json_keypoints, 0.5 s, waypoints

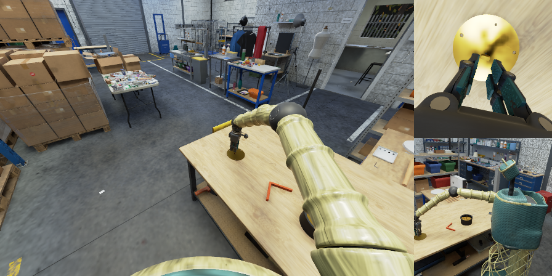R 984 -182 54, 0 0 -100, -87 48 0, 25. Base. Camera 137 2 807, 79 2 -61, 3 -100 0
{"arm": {"points": [983.9, -182.0, 174.4, 1003.8, -193.0, 54.4, 964.4, -171.2, 54.4]}, "base": [0.0, 0.0, 0.000]}

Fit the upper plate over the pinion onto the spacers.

{"arm": {"points": [984.0, -182.2, 142.1, 1004.2, -193.6, 22.2, 964.1, -171.0, 22.1]}}
